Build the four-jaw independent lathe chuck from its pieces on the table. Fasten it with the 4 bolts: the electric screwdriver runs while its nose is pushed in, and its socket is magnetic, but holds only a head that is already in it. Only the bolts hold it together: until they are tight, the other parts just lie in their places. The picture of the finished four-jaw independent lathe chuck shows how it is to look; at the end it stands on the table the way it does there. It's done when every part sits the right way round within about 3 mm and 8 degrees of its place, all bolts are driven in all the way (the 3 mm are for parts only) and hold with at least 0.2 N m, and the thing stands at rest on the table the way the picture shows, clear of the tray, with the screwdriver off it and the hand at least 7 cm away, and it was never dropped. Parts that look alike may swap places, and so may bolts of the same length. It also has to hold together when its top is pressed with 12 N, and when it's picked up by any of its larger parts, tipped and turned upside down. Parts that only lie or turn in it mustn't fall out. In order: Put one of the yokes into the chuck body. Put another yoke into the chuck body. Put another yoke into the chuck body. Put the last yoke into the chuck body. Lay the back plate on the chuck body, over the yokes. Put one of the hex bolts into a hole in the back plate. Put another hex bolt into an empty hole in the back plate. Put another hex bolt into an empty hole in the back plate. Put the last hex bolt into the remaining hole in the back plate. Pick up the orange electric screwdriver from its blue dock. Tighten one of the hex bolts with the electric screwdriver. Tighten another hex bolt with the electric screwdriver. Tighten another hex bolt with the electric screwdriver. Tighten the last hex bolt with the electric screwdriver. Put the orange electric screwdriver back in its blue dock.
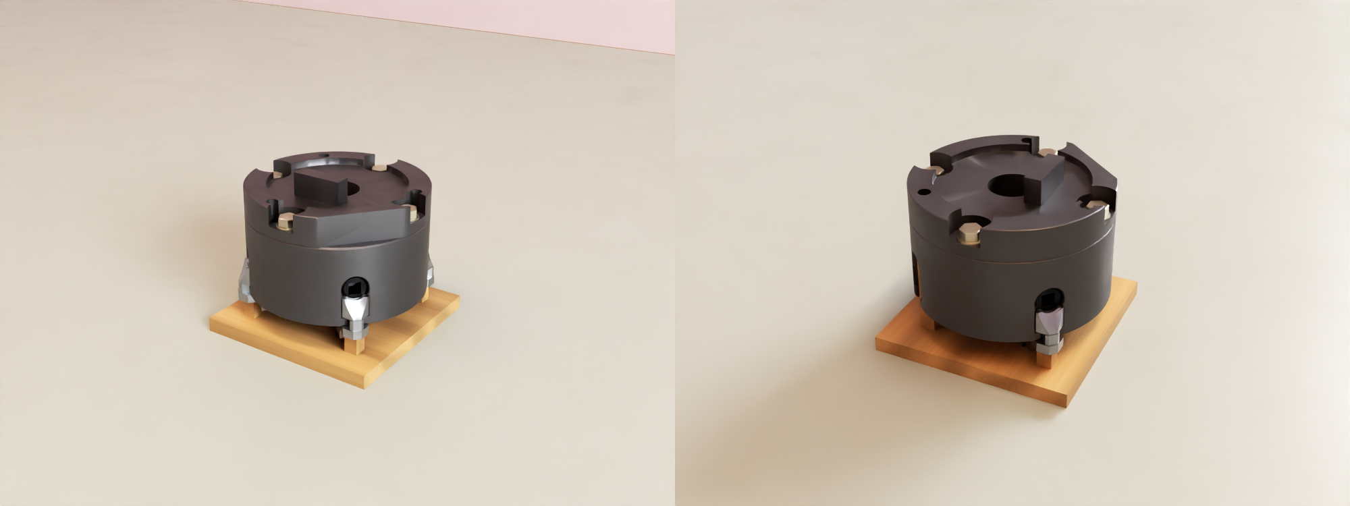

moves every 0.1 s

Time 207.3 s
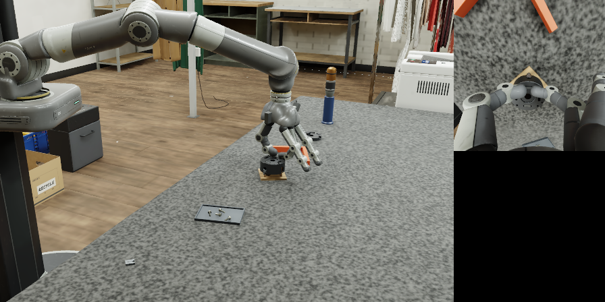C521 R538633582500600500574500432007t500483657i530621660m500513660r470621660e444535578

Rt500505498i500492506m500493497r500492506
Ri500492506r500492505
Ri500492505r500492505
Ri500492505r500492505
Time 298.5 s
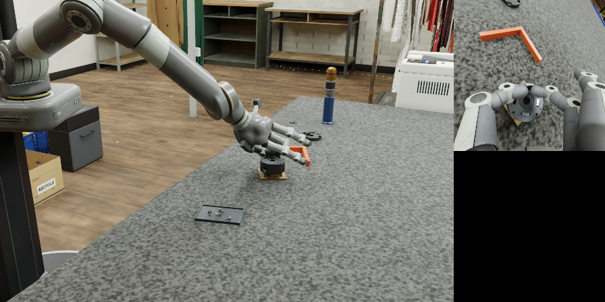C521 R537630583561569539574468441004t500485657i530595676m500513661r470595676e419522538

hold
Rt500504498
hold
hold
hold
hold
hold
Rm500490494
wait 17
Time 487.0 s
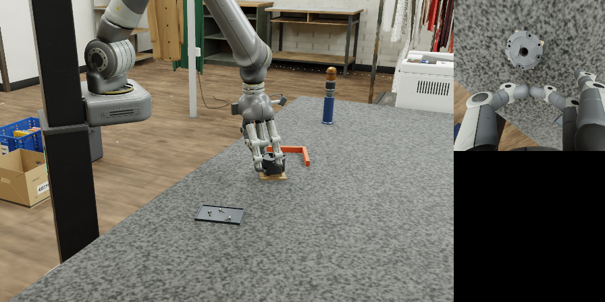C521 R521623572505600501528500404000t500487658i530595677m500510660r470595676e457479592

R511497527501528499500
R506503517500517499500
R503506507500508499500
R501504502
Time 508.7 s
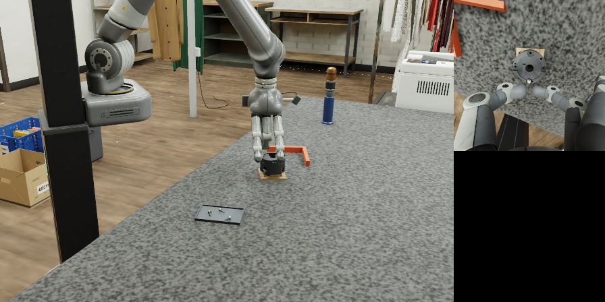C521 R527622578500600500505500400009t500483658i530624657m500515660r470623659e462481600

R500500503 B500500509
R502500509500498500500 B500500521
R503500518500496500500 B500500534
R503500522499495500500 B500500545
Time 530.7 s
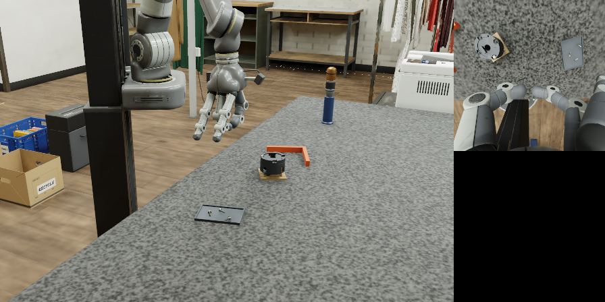C521 R501601557509599493449499414008t500483658i530624657m500514660r470622659e458471628

R481481467487505483500
R487486473487503485500
R492490475488502487500
R493491476489501487500
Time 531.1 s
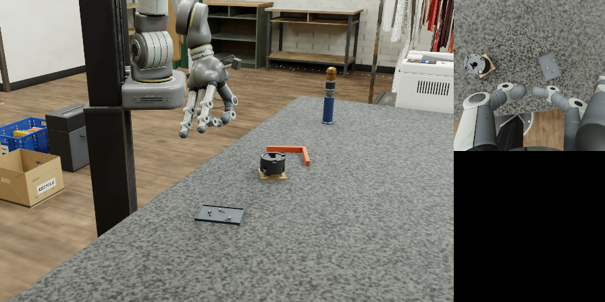C521 R497595546528593477444496417008t500483658i530624657m500514660r470622659e448468633

R493491478490501488500
R494491479490500489500
R495492480491499490500
R495492480491499490500
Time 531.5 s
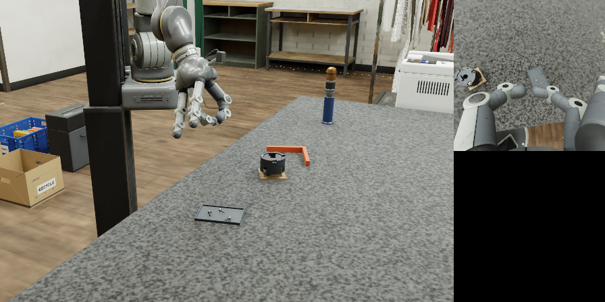C521 R493591535544582463444493418008t500483658i530624657m500514660r470622659e445468632

R495494480491499489500
R496497480491499489500
R496500479491499490500e496505479
R497507481492500491500
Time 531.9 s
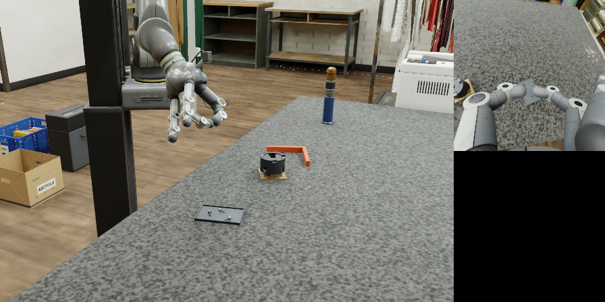C521 R491590525556569454444490418008t500483658i530624657m500514660r470622659e443469625

R498521488495500494500
R500533496
R500538501
R500538502
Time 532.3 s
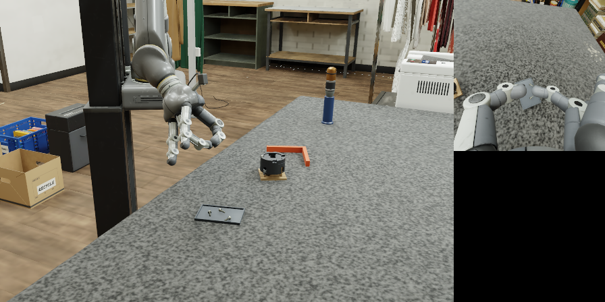C521 R491604523558566452444490418008t500483658i530624657m500514660r470622659e445474611

R500538501
R500539500
R500538500e507522467
R500537501
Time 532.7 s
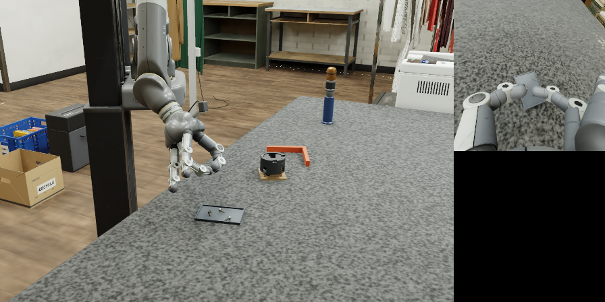C521 R491621523558565452444490418008t500483658i530624657m500514660r470622659e449483596

R499537501
R500536500
R499531500e505523476
R500521500
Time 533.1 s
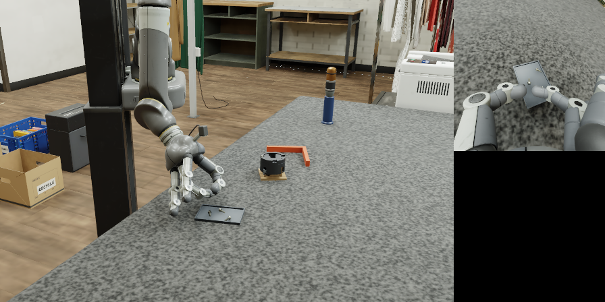C521 R491636523558565452444490418008t500483658i530624657m500514660r470622659e452494584

R500509500
hold
hold
hold
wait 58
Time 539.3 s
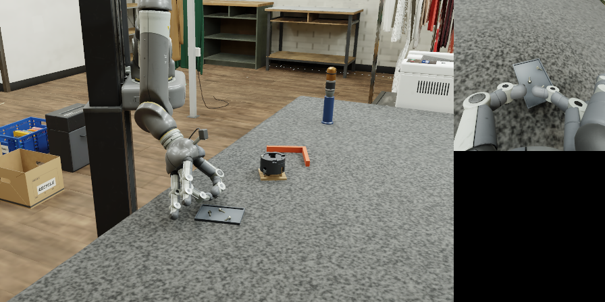C521 R491637523558565452443490418008t500483658i530624657m500514660r470622659e453496582

R503503497501500501500
R508507493502501502500
R510510491502501503500
R510510492502500502500
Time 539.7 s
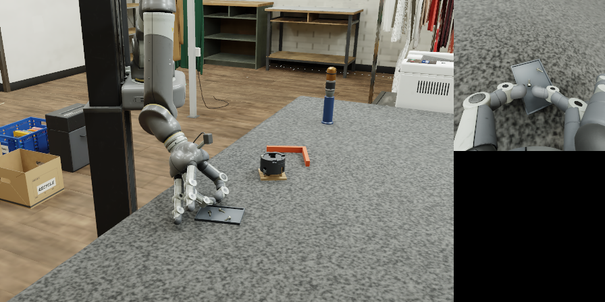C521 R494640521556568453443491418008t500483658i530624657m500514660r470622659e456498581

R507509495501500501500
R503507497
R501504500500501501500r500502498
Rr500502498
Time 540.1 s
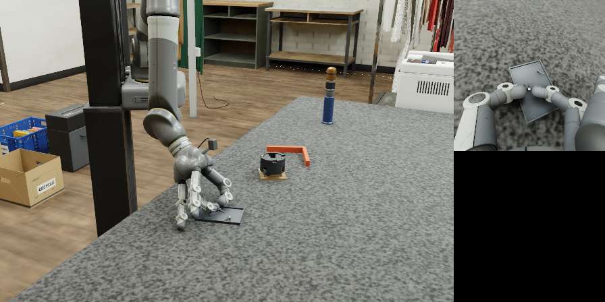C521 R496643519555569453443491419008t500483657i530624657m500514660r470623659e458500580

Rt500500501r500503497
R500502500
Rt500500502
Rr500503496
Rt500499502r500504496
hold
Rr500504495
Rr500504495
Rt500498502r500504494
Rr500505494
Rr500505494
Rr500505493
Rr500505493
Rr500506492
Rt500497502r500507491
Rr500508490
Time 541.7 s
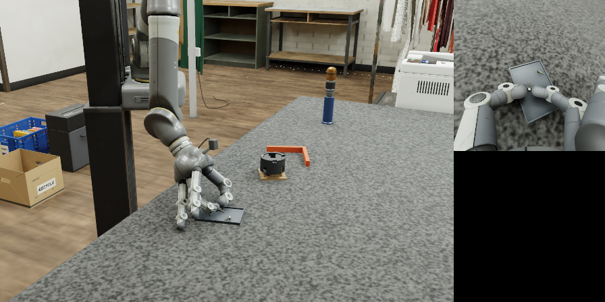C521 R496643519555569453443491419007t500484657i530624657m500514660r470624657e458500580

Rr500502497
Rr500499500
hold
Rr500497503
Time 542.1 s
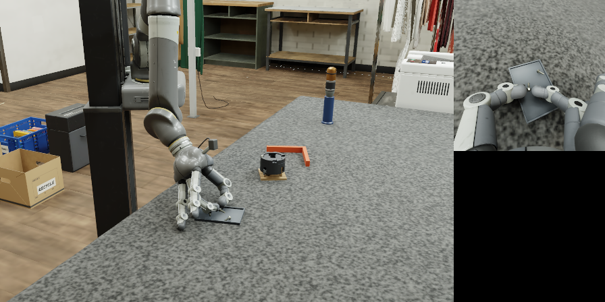C521 R496642519555569453442491419008t500483658i530624657m500514660r470622660e458500580

Rt500498502r500497503
Rr500498502
Rr500499500
Rt500498502r500500499
Rr500502498
Rt500498502r500506495
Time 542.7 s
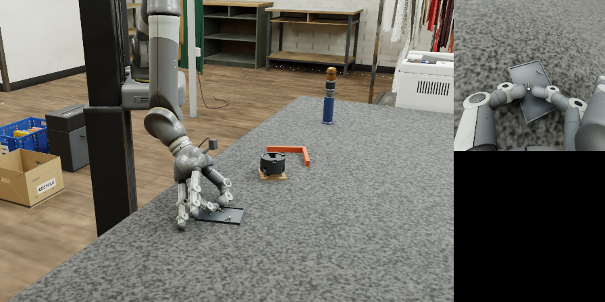C521 R495642519555569453442490419008t500483658i530624657m500514660r470620661e458500580

Rr500506494
Rr500506494
Rt500498502r500505495
Rr500503497
Rr500503497
Rr500505495
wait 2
Rr500503497
Rr500502498
hold
Rr500502498
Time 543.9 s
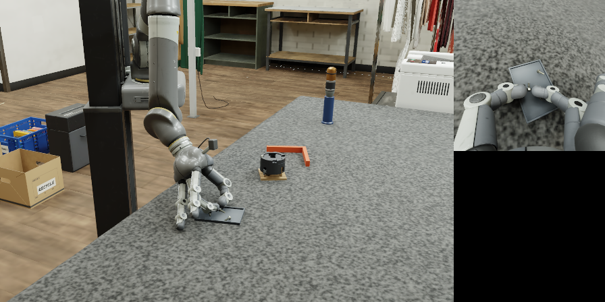C521 R496642519555569453442491419008t500483658i530624657m500514660r470624658e458500580

hold
hold
Rr500502498
hold
hold
hold
hold
hold
R501503500
hold
hold
hold
hold
hold
hold
Rt500497502
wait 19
Rt500503501m500495500r500501499
Rt500504500
Rt500504500m500495500
Rt500504500m500495500
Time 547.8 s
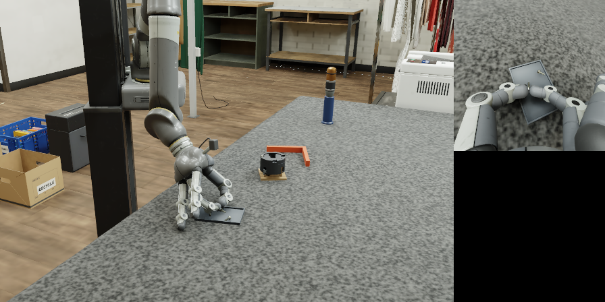C521 R496643519555569453443491419000t500486658i530624657m500510660r470624658e458500580

Rt500501500m500499500
Rt500500499i500498501m500497498r500499500
R500501500t500500499i500493506m500496497r500496503
R499497501t500502499i500493506m500495497r500494505
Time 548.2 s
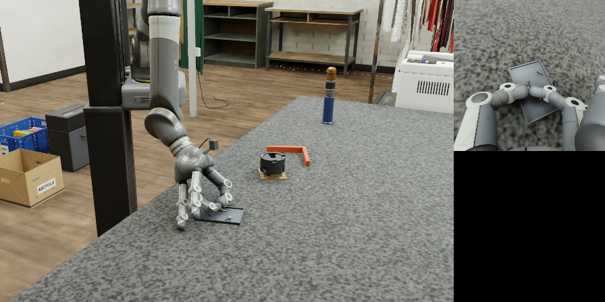C521 R496643519555569453442491419000t500487657i530623658m500510660r470623659e458500580

R499491503i500492506r500494505
R499488503i500492506r500496503e491490506
R498489501i500492506
R498493499i500492505r500501499
